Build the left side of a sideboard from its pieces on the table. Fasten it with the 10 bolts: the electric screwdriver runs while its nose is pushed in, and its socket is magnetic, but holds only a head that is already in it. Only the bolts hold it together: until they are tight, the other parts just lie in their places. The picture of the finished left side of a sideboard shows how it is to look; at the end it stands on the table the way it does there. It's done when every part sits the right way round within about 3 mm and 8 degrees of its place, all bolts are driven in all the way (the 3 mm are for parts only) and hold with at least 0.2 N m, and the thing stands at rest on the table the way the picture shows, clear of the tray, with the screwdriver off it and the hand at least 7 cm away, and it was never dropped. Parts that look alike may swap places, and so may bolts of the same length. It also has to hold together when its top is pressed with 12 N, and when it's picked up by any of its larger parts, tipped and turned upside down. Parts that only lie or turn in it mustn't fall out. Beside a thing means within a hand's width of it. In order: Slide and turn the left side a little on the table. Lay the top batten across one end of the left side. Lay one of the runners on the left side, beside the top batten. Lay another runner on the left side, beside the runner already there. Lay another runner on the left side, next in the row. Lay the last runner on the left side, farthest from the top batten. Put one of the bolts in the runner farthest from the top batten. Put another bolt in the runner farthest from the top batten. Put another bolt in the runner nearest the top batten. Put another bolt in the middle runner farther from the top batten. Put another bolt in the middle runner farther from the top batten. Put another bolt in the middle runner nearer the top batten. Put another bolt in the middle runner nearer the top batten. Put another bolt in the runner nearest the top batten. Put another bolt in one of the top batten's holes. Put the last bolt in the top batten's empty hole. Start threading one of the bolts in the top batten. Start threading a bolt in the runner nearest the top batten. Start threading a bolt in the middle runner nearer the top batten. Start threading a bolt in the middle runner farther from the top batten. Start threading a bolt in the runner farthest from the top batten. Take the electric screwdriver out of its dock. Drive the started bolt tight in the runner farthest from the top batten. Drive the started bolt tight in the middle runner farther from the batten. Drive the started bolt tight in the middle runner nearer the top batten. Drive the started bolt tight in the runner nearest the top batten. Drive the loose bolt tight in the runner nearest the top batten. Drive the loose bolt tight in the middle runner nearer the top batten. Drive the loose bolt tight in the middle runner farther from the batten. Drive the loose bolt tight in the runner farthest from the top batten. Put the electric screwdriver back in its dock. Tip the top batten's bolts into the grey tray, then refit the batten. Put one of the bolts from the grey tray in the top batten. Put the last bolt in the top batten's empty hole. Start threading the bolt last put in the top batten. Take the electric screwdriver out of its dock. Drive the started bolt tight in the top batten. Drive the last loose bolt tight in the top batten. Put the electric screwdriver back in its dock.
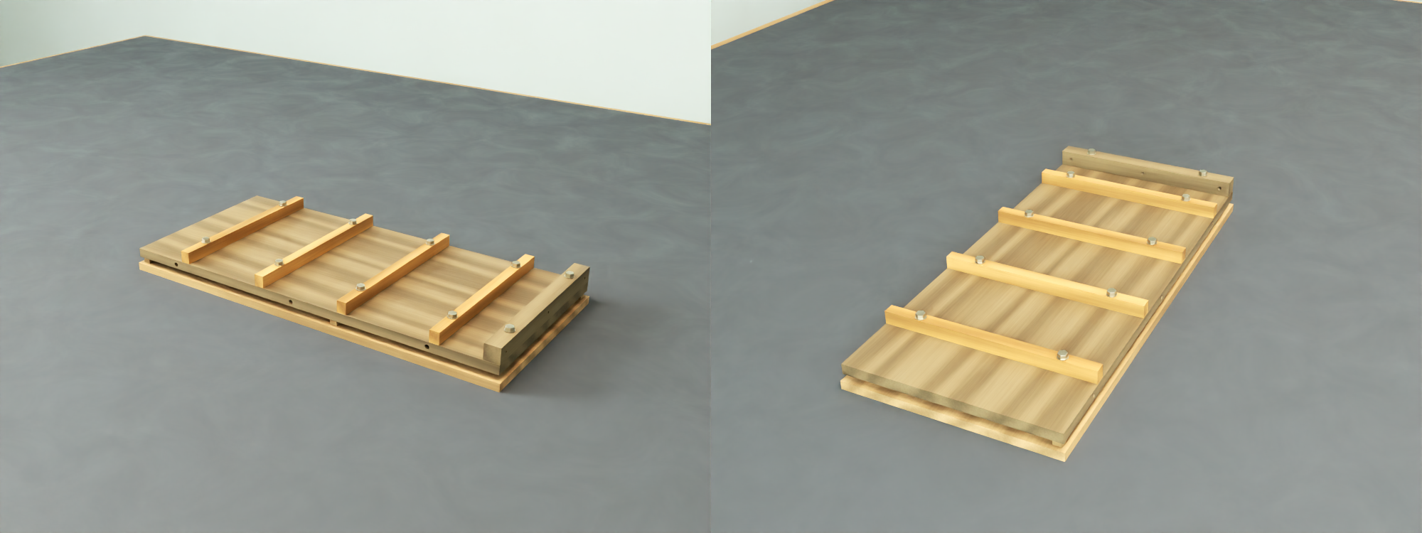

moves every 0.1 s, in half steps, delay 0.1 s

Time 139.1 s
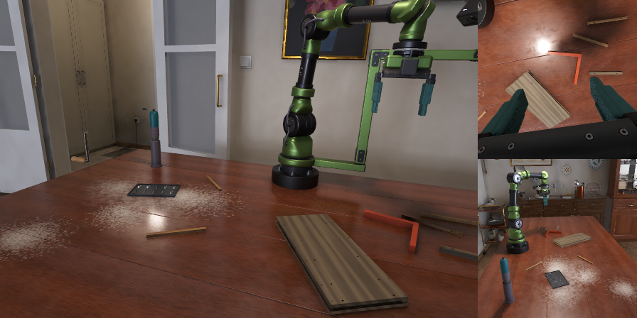C516 R597522428499600499595500469094e557464495

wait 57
R498504500500502500460
R492514501500508500460
R484532499500516500460
R476552498500526500500
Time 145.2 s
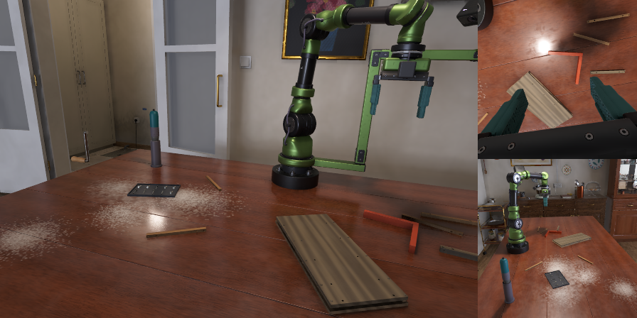C516 R595526428499600499593500463088e556464495

R466568497500534500460
R458582497500540500460
R456590497500544500460
R458590495500546500460
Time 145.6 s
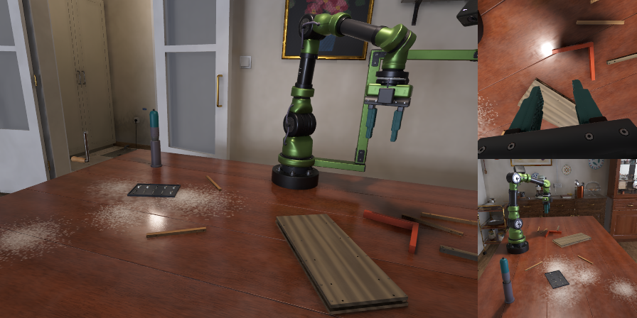C516 R586543427499600500578500437031e556464495

R460592496500548500469
R462594494500548500500
R465594492498546500500
R465596490498546500500
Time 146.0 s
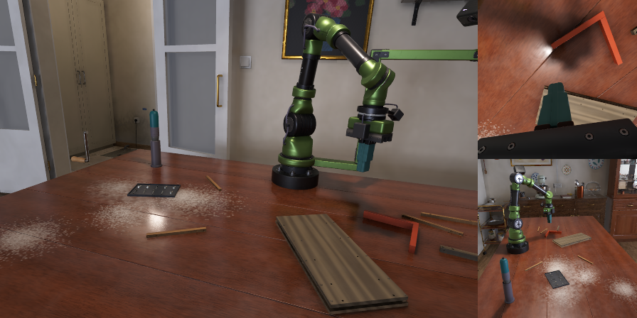C516 R578564425499600500551500414000e558465488

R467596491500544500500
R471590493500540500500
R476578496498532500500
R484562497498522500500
